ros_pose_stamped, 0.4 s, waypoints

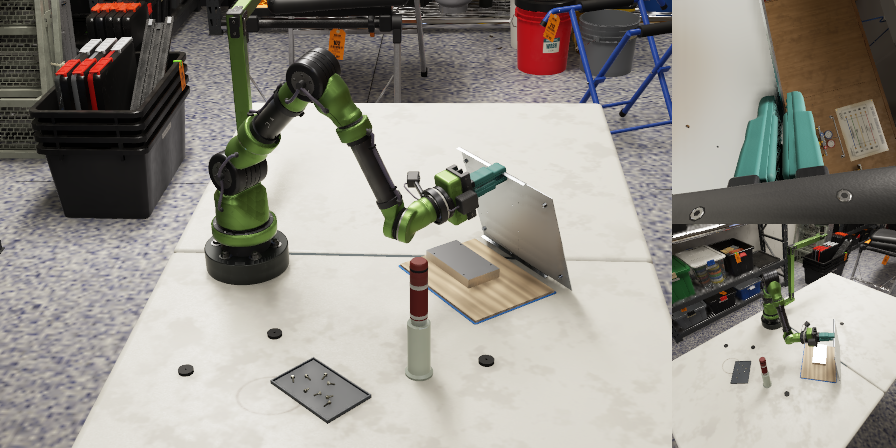R 496 -16 218, 79 57 20, -16 -11 98, 7. Camera 422 -1718 1019, -12 87 -47, 99 11 -4
pose: {position: {x: 0.4960, y: -0.0164, z: 0.2181}, orientation: {x: 0.287, y: 0.564, z: 0.689, w: 0.353}}
gripper: {position: 0.0075}

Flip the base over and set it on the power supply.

pose: {position: {x: 0.4521, y: -0.0496, z: 0.1947}, orientation: {x: 0.323, y: 0.646, z: 0.619, w: 0.310}}
gripper: {position: 0.0145}
